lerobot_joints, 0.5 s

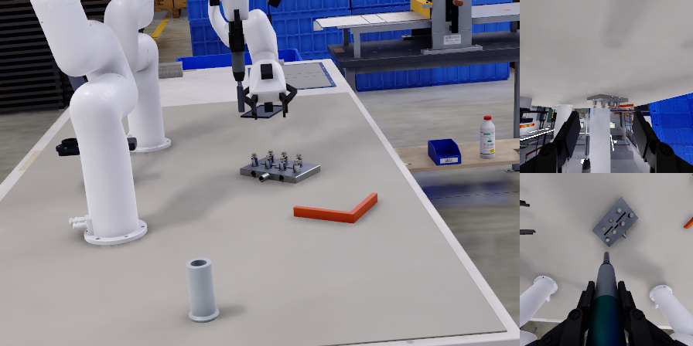R joints -13 -16 57 109 14 80 34, 332 12 323, -1 0 -100, 9 -100 -1, 31. L joints 18 7 -37 144 57 67 30, 403 280 88, -1 -77 -64, 100 -1 0, 70. Camera 347 -1870 588, 1 95 -30, 100 -3 -7
{"right_j1.pos": -13.3, "right_j2.pos": -15.8, "right_j3.pos": 56.6, "right_j4.pos": 109.4, "right_j5.pos": 14.1, "right_j6.pos": 80.3, "right_j7.pos": 34.5, "right_grip.pos": 35, "left_j1.pos": 18.4, "left_j2.pos": 7.3, "left_j3.pos": -36.7, "left_j4.pos": 143.9, "left_j5.pos": 56.9, "left_j6.pos": 67.3, "left_j7.pos": 29.8, "left_grip.pos": 79}

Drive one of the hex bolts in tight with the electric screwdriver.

{"right_j1.pos": -13.6, "right_j2.pos": -13.7, "right_j3.pos": 58.8, "right_j4.pos": 116.9, "right_j5.pos": 13.2, "right_j6.pos": 71.3, "right_j7.pos": 36.1, "right_grip.pos": 0, "left_j1.pos": 18.4, "left_j2.pos": 7.3, "left_j3.pos": -36.7, "left_j4.pos": 143.9, "left_j5.pos": 56.9, "left_j6.pos": 67.2, "left_j7.pos": 29.8, "left_grip.pos": 79}
